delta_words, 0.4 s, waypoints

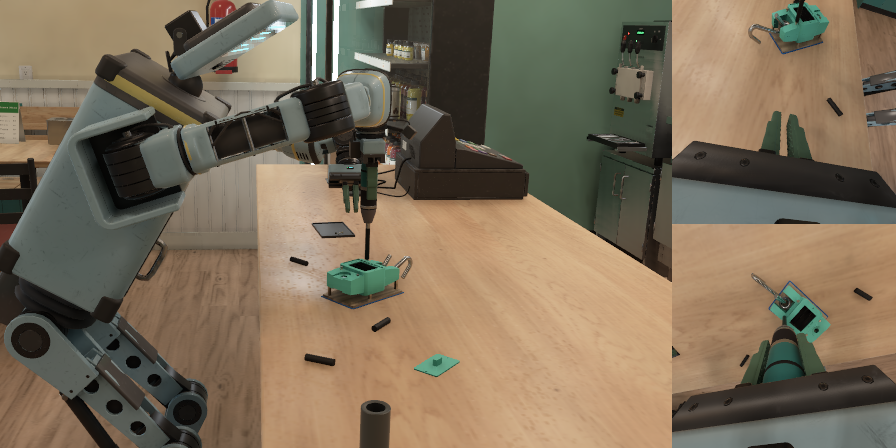R 82 354 1618, 2 100 0, 10 0 -100, 36. L 50 458 1902, 6 70 -71, -100 0 -9, 10. Base. Camera 578, 1 26 97, 100 -2 0

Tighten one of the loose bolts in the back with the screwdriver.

R up 1 tipaway 0 close 36 L right 0 B500500500
